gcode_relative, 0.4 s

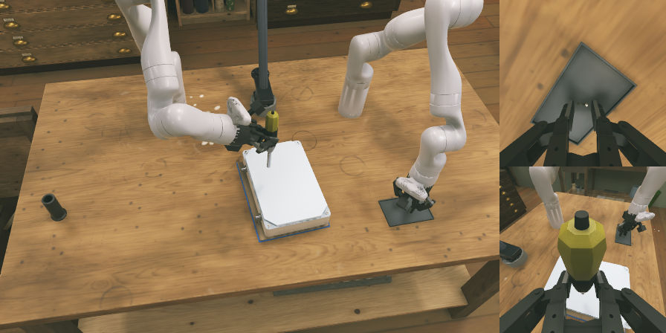R 402 -60 290, -29 76 -58, 94 35 -1, 32. L 519 373 28, 0 0 -100, -79 -61 0, 27. Camera 1148 -214 1131, -61 8 -79, 14 99 0

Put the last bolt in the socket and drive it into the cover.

T1 G91 G1 X0.0 Y0.0 Z0.0 A0.0 B0.0 C0.0 S0.1
T2 G91 G1 X0.9 Y0.2 Z17.8 A0.0 B0.1 C-3.3 S26.6
